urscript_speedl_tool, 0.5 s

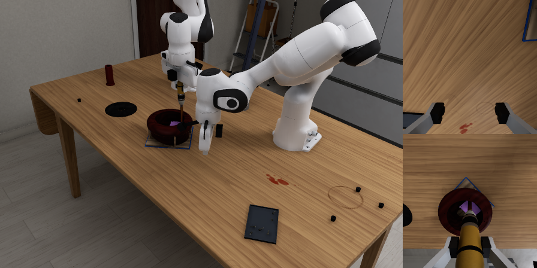R -65 634 1366, 2 100 2, 66 0 -75, 30. L 41 746 1119, 0 100 0, 14 0 99, 71. Camera 859, 1 53 85, 100 -3 0

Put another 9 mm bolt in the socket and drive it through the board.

speedl(in_tool([-0.001, 0.005, 0.000, 0.04, 0.00, 0.00]), a=5) # right
rq_move(255) # right
speedl(in_tool([0.000, 0.000, 0.000, 0.00, 0.00, 0.00]), a=5) # left
rq_move(30) # left
